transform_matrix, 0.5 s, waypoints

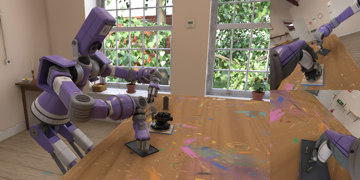R 545 -213 759, 0 1 -100, 45 -89 0, 0, tips 18 36 106, 18 58 108, 6 44 74, -10 40 66. L 469 117 906, -8 -48 -87, -38 82 -42, 13, tips 15 -31 124, 22 -56 123, 6 -63 124, -10 -43 56. Base. Camera 816 -1068 1256, -34 91 -22, 94 34 -1
right matrix: 0.891 0.454 0.003 0.545 0.454 -0.891 0.006 -0.213 0.005 -0.005 -1.000 0.759; gripper: 0.000; thumb: 0.018 0.036 0.106; index: 0.018 0.058 0.108; middle: 0.006 0.044 0.074; ring: -0.010 0.040 0.066
left matrix: -0.920 -0.384 -0.080 0.469 -0.302 0.825 -0.478 0.117 0.249 -0.416 -0.875 0.906; gripper: 0.013; thumb: 0.015 -0.031 0.124; index: 0.022 -0.056 0.123; middle: 0.006 -0.063 0.124; ring: -0.010 -0.043 0.056
base: 0.000 0.000 0.000

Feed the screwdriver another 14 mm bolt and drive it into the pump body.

right matrix: 0.891 0.454 0.002 0.546 0.454 -0.891 0.007 -0.213 0.005 -0.005 -1.000 0.759; middle: 0.006 0.043 0.074; ring: -0.010 0.040 0.065
left matrix: -0.859 -0.468 -0.206 0.487 -0.388 0.859 -0.334 0.094 0.333 -0.207 -0.920 0.910; gripper: 0.000; thumb: 0.015 -0.043 0.121; index: 0.023 -0.056 0.123; middle: 0.006 -0.053 0.121; ring: -0.010 -0.044 0.055
